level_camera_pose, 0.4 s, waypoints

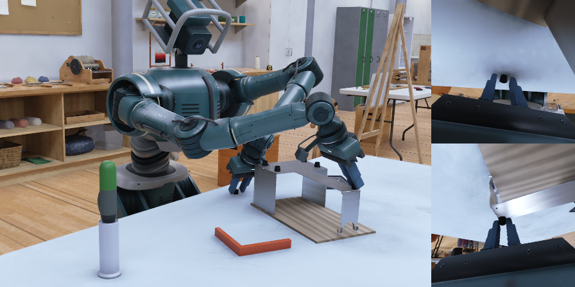R 339 326 1194, 50 85 19, -35 0 94, 15. L 76 446 1520, -27 85 46, -87 0 -50, 28. Base. Camera 465, 0 20 98, 100 -2 0
R585581548550585519465500594015 L519611630473585546413500450028 B500500500

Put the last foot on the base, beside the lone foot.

R585581548550585519465500594012 L519611630474585546413500450012
